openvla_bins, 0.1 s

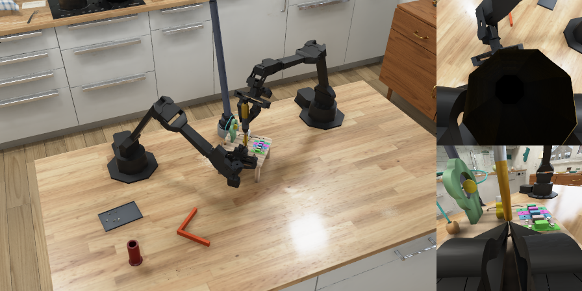R 107 15 1884, 32 -39 86, 94 22 -25, 2. L 104 -96 1802, -28 92 26, -78 -38 50, 28. Camera 1310, -1 -78 -63

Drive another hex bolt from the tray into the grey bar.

128 128 128 128 128 128 0 128 128 128 128 128 128 87
